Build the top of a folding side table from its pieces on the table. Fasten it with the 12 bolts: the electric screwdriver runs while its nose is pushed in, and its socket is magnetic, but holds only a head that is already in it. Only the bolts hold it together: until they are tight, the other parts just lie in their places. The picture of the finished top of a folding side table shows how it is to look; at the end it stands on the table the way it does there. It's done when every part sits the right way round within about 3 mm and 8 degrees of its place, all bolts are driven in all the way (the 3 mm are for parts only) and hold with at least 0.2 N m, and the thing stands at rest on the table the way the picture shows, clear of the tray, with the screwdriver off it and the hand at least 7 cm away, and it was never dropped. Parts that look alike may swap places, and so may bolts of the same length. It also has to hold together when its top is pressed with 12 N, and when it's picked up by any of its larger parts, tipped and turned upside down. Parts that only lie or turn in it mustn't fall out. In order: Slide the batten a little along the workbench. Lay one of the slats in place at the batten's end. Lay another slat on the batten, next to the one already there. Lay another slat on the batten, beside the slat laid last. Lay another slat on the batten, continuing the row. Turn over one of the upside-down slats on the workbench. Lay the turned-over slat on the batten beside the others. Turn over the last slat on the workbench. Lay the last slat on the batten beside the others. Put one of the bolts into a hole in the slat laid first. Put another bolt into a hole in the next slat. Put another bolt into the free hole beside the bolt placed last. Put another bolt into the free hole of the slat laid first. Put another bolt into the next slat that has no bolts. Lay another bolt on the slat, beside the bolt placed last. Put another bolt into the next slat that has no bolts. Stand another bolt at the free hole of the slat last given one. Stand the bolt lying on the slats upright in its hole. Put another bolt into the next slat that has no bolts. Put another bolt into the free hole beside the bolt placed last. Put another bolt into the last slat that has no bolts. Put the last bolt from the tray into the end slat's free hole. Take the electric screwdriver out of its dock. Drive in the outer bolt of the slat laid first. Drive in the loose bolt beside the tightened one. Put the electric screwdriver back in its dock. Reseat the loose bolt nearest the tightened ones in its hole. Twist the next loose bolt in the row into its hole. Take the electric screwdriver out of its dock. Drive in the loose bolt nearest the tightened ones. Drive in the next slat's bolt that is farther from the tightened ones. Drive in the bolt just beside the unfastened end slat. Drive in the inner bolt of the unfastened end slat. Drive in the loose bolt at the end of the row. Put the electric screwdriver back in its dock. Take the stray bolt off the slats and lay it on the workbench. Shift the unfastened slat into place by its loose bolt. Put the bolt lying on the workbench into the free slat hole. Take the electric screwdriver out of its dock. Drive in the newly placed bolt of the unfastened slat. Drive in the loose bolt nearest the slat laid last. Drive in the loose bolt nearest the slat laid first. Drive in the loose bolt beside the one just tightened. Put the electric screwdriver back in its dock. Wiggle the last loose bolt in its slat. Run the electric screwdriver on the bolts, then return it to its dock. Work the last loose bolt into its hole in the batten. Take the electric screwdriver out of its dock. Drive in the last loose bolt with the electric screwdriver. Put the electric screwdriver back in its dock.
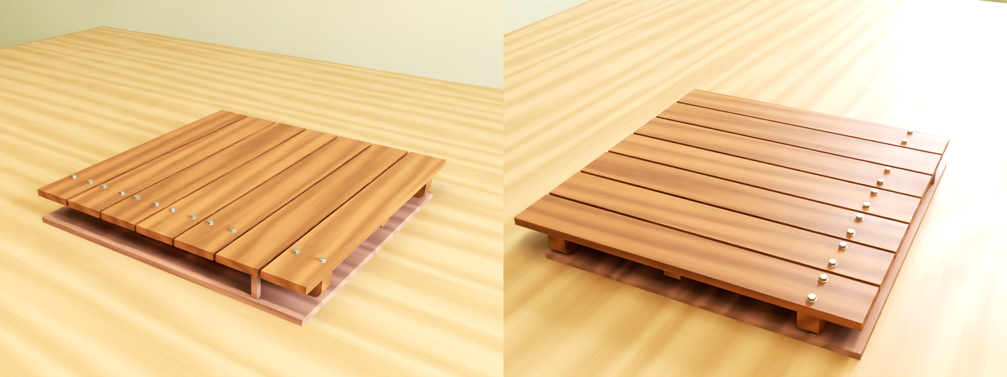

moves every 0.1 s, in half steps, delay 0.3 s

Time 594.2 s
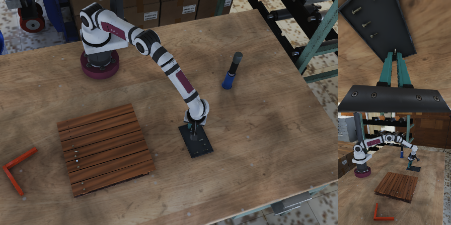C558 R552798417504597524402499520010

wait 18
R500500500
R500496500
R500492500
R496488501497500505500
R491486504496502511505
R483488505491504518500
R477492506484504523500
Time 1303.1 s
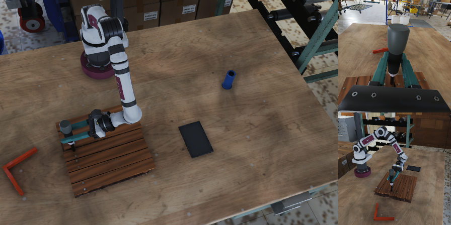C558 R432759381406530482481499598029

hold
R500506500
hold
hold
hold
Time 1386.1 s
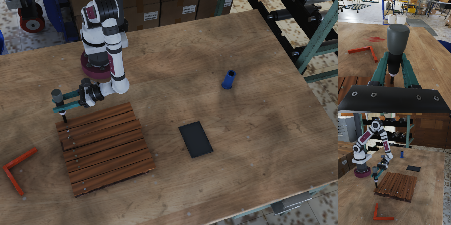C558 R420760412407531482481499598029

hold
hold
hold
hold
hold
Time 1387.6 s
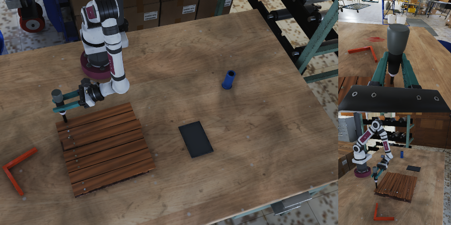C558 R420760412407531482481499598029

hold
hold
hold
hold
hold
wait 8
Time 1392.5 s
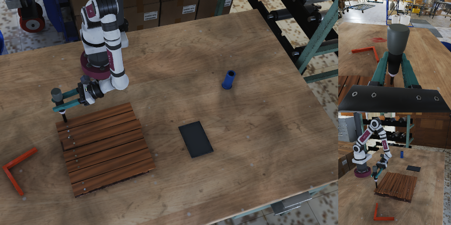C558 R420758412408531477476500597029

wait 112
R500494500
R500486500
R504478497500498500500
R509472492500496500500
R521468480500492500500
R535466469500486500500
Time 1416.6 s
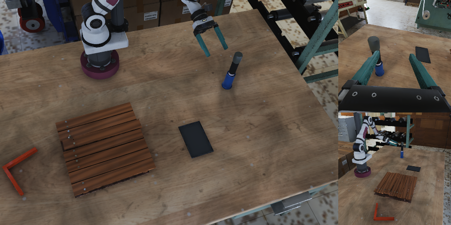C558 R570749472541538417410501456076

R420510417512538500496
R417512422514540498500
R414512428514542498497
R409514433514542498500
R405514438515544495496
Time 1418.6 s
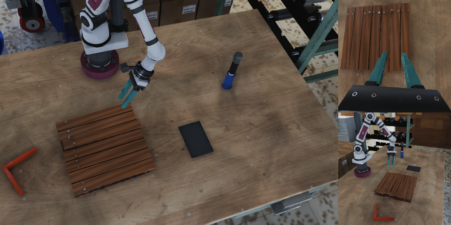C558 R477767422452585479481514597032

R453516496499556482500
R458514491497556482500
R459512487497558482500
R460512483495558483500
R460512479493556485503
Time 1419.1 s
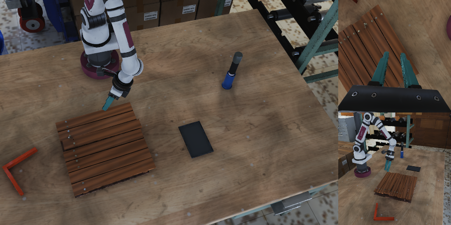C558 R463771421463593502536512593029

R459512473491556485500
R455512467491556483500
R452510462489556484497
R449512454487554486500
R444514447486552488500
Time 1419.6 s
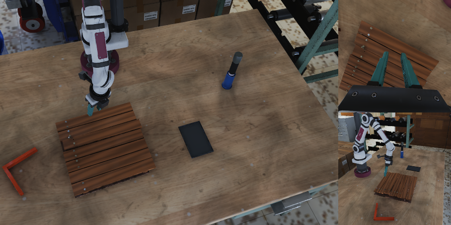C558 R452774414484598512580506559032

R445518443486546490500
R450524446488538492500
R459528455489528496500
R469526463491518497500
R479522475494510499500
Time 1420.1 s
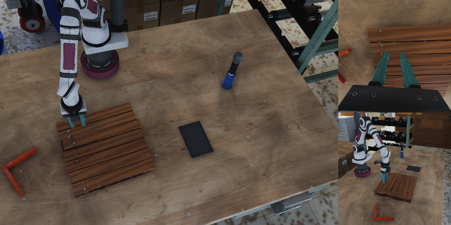C558 R438779400500600505598499518028

R492518487496504501500
R497510496
R500504500
hold
hold
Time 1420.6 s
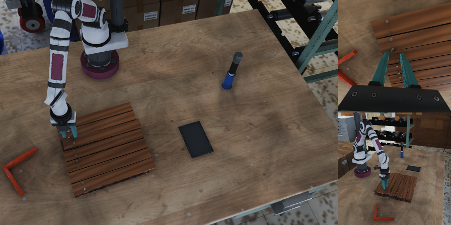C558 R433784394502600501600498508028

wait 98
R500502500500502500503
R498504500500506500500
R498508498500508500497
R498512498500510500500
R496516499500512500500
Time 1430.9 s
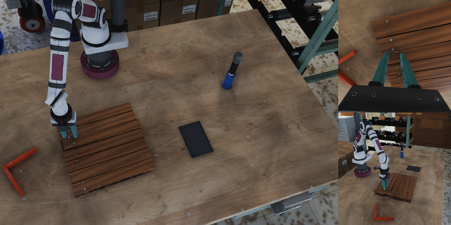C558 R433784394502600501600498507028

R498514498
R500510500500504500500
R500508500
R498506500
R500504500
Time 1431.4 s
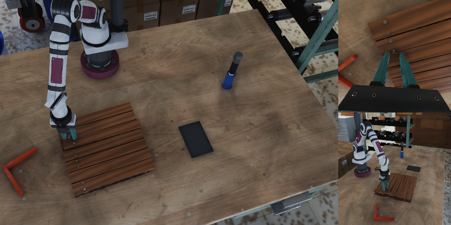C558 R432788394502600501600498499025

R500504500
hold
hold
hold
hold
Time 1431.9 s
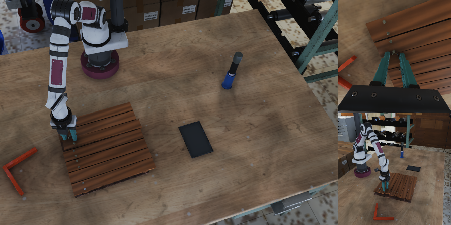C558 R432789394502600501600498498025

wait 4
R500500500500500500495
hold
R500500500500500500495
R500500500500500500495
R500500500500500500495
hold
R500500500500500500495
hold
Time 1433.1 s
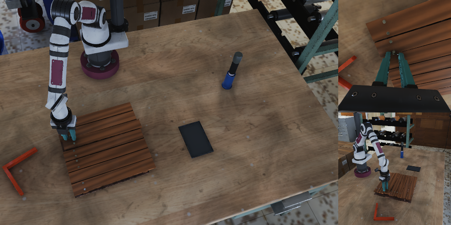C558 R432789394502600501600498498016

R500500502500500500497
hold
R502502502500500500497
hold
hold
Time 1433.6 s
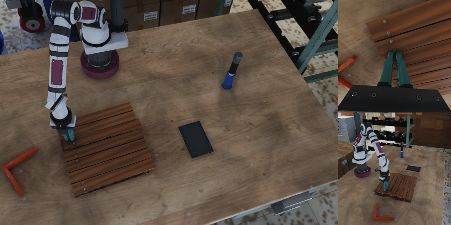C558 R432789394502600500600498499007

hold
R500502502502500498497
hold
R500502502500500500500
R500502502500500500504
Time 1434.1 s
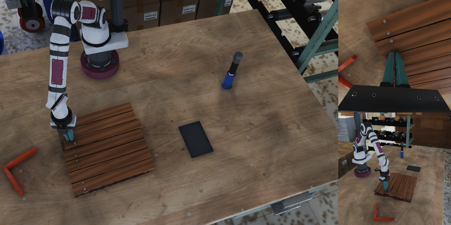C558 R432789394502600500600498499003

hold
hold
hold
hold
hold
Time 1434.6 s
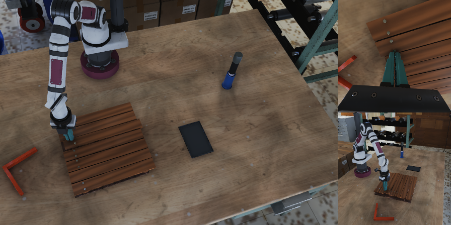C558 R432789394503600500600497499003

hold
hold
hold
hold
hold
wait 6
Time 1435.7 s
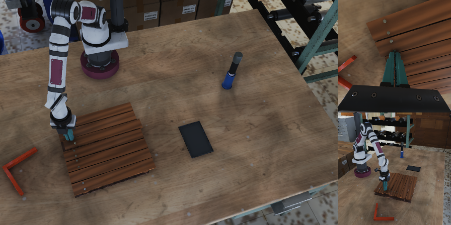C558 R432789394503600500600497499003

hold
hold
hold
hold
hold
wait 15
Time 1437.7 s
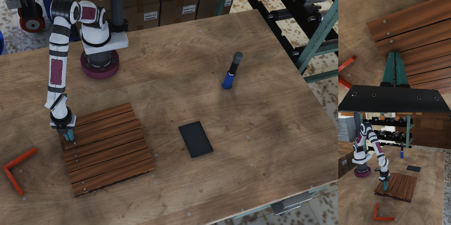C558 R432789394503600500600497499003

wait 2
R500502500
R500500498
R502498498
R502496498
R499494496
R499494496
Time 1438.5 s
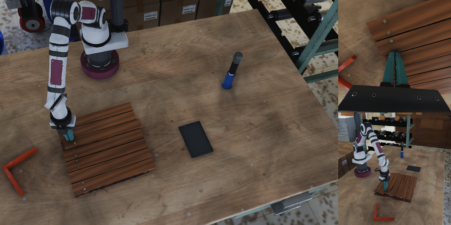C558 R432789394503600501600497499003

R499492496
R500492498
R500496498
hold
hold
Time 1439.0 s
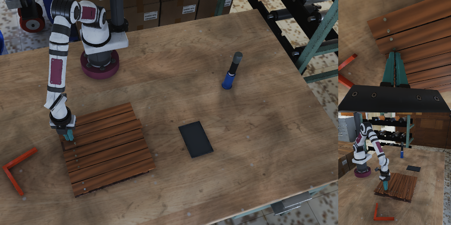C558 R432787393503600500600497499003

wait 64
R500498500
R498494500500502500500
R492490501500506500500
R482490503500510500500
R469492506500518500500
R455494510500526502500
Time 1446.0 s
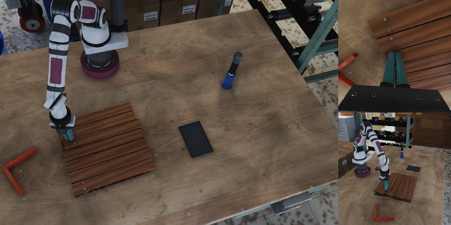C558 R432786393503600500600497497003

R443498512500534502500
R434506516500540502500
R428514519500542502500
R427522523500544502500
R431526523500542500500
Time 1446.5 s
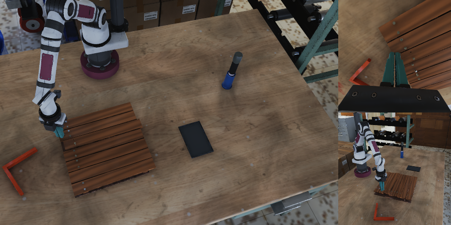C558 R420785395503600500597497474003

R439530523500536502500
R451532521500530502500
R464530517500522502500
R475526511500514502500
R487522506500508500500
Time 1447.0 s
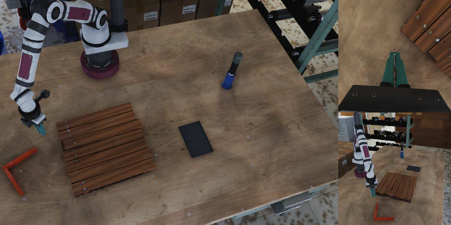C558 R402791401502600499580498441003

R494516503
R498510502
R500506500
hold
R500502500
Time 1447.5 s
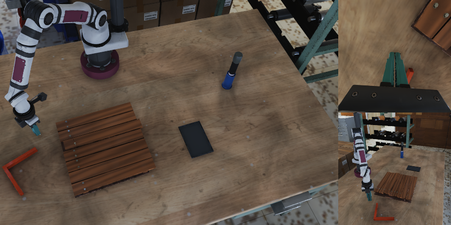C558 R397797403502600499574498433003

hold
hold
R500500500
hold
hold
R500500500500500500515
R500500500500500500506
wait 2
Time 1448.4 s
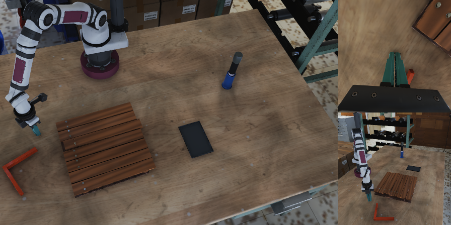C558 R397798403502600499574498433003

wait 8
R500498500
R500496500
R500492500500500500505
R500484500
R500482502500500500507
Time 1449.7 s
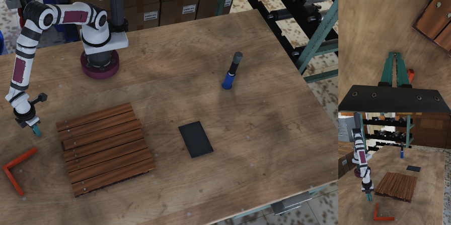C558 R397798403502600499574498433007

R500484502
R500488500
hold
hold
hold
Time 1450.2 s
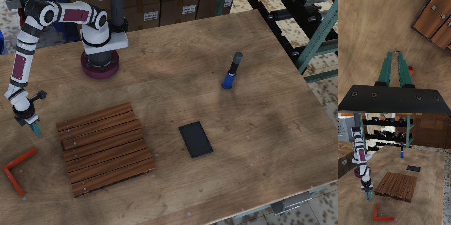C558 R397794403502600499574498433014

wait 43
R500498500
R500494500
R500488500
R502480498500498500500
R507474493500494500500
R514470487500486502500
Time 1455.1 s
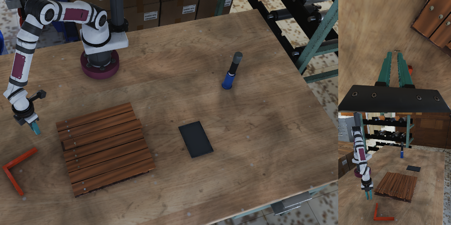C558 R397793403502600499574498433014

R525468481498476502504
R538468473498466500500
R549474469498458500500
R557480465498450500500
R563484468498446500500
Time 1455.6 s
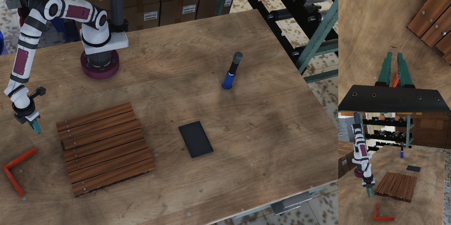C558 R402785400501600498583498444018

R566488472500446500500
R569492475500446500500
R569496479502446498500
R566502484502450498500
R559508487502456498500
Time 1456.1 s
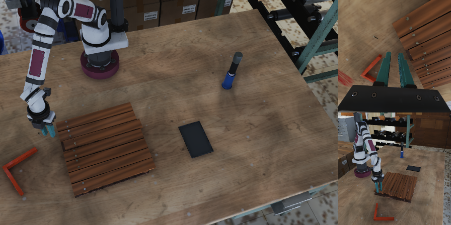C558 R419780392501600498599499489018

R549512491502464498500
R538514495502472500500
R524514498502482500500
R512512498500490498500
R506508499
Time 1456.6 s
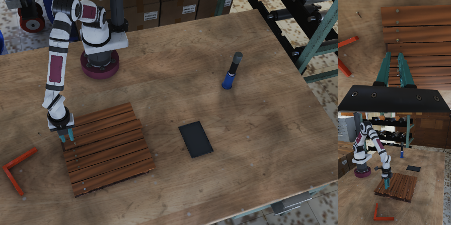C558 R435782388502600501595498530018

hold
hold
R500500500
hold
hold
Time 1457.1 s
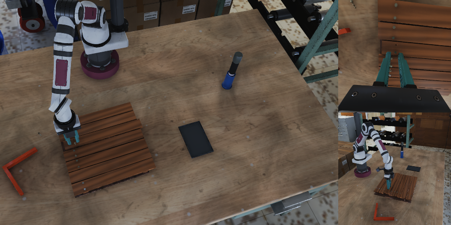C558 R437784388502600501593498536018

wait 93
R500500500500500500503
R500504500
R500510500500500500495
R502516502
R504518501
R502516502
R500512500
R500510500
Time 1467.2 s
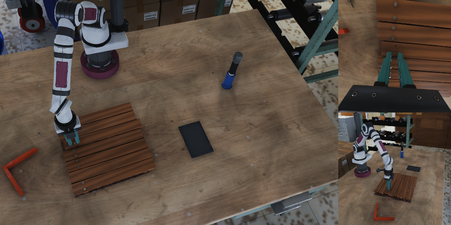C558 R438787388502600501593498536013

R500506500
hold
hold
hold
hold
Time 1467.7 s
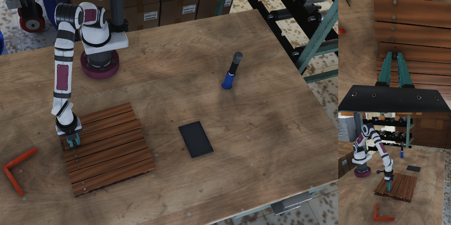C558 R438789388502600501593498536013

hold
hold
R500500500500500500487
hold
hold
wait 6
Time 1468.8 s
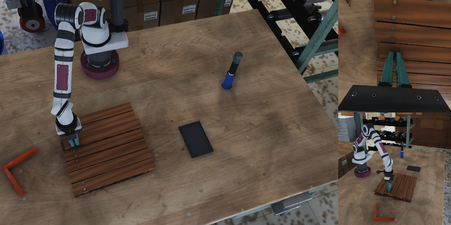C558 R438789388502600501593498536006

hold
hold
hold
hold
hold
